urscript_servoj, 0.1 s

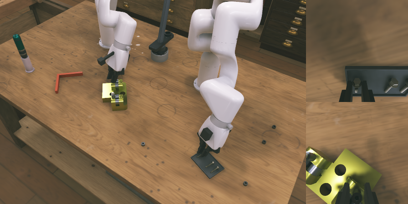R joints -39 -14 92 145 -21 26 85, 365 -25 101, 41 -10 -91, -22 -98 1, 23. L joints -34 10 8 145 50 17 86, 444 514 36, 32 -12 -94, 35 94 0, 14. Camera 1063 694 947, -57 -39 -72, -57 82 1
servoj([-0.6835, -0.2382, 1.5984, 2.5287, -0.3747, 0.4547, 1.4783]) # right
rq_move(190) # right
servoj([-0.5912, 0.1728, 0.1340, 2.5328, 0.8677, 0.2978, 1.5058]) # left
rq_move(216) # left

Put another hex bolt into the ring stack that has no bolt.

servoj([-0.6838, -0.2383, 1.5985, 2.5278, -0.3747, 0.4547, 1.4783]) # right
rq_move(169) # right
rq_move(237) # left
